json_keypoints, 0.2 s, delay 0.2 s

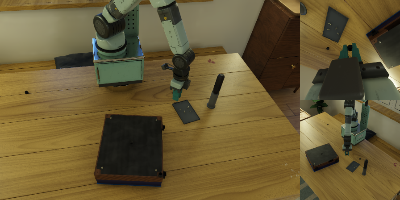R 329 243 166, 0 0 -100, 75 -66 0, 16. Camera 1063 -76 973, -66 17 -73, 20 98 5
{"arm": {"points": [328.6, 242.3, 286.2, 314.9, 254.8, 166.3, 342.2, 230.9, 166.1]}}

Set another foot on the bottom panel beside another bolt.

{"arm": {"points": [360.5, 151.2, 286.3, 354.7, 159.0, 166.2, 367.1, 143.3, 166.3]}}
